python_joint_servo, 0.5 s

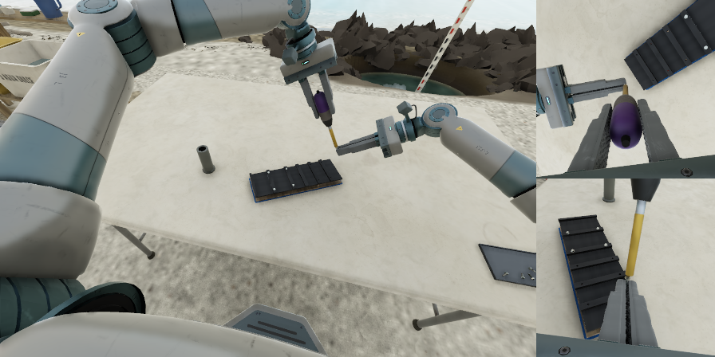R joints 67 39 -68 81 -61 63 -63, 684 -92 868, -2 82 -57, 100 2 0, 2. L joints 103 23 -95 81 116 -68 56, 685 -10 1003, 2 -46 -89, -1 89 -46, 33. Torso joints 615. Base. Head 14 50. Camera 132 18 1335, 62 16 -77, 24 -97 0
right.servo_j([1.172, 0.682, -1.182, 1.416, -1.072, 1.104, -1.104])
right.gripper.move(0.002)
left.servo_j([1.795, 0.404, -1.656, 1.420, 2.018, -1.183, 0.980])
left.gripper.move(0.033)
torso.move(0.615)
base.move(0.000, 0.000, 0.000)
head.move(0.245, 0.873)

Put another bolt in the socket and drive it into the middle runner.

right.servo_j([1.176, 0.681, -1.182, 1.423, -1.074, 1.101, -1.095])
right.gripper.move(0.003)
left.servo_j([1.795, 0.405, -1.655, 1.421, 2.019, -1.182, 0.980])
left.gripper.move(0.000)
head.move(0.242, 0.874)
